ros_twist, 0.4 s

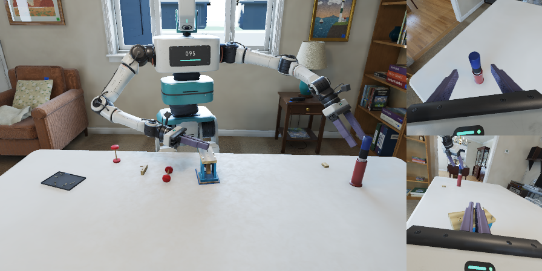R 508 -15 136, 58 80 -15, 82 -57 6, 6. L 700 552 187, 62 35 -71, 48 -88 -1, 89. Base. Camera 1511 -280 642, -89 22 -40, 24 97 0

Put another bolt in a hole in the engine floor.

right_twist: {linear: {x: 0.000, y: -0.002, z: -0.011}, angular: {x: 0.00, y: 0.00, z: 0.00}}
right_gripper: {position: 0.000}
left_twist: {linear: {x: 0.000, y: 0.000, z: 0.000}, angular: {x: 0.00, y: 0.00, z: 0.00}}
left_gripper: {position: 0.089}
cmd_vel: {linear: {x: 0.000, y: 0.000}, angular: {z: 0.000}}
